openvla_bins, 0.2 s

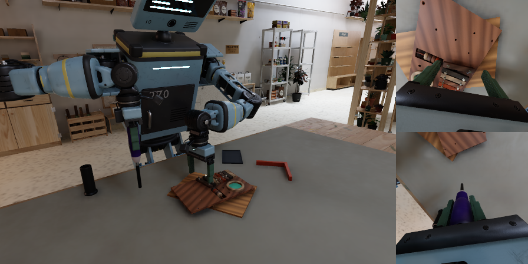R -196 37 688, 3 95 32, 39 28 -88, 34. L 10 158 827, 5 95 30, -66 -19 73, 94. Base. Camera 472, -3 -95 -31

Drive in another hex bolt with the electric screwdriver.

128 128 128 128 128 128 47 128 128 128 128 128 128 217 128 128 128
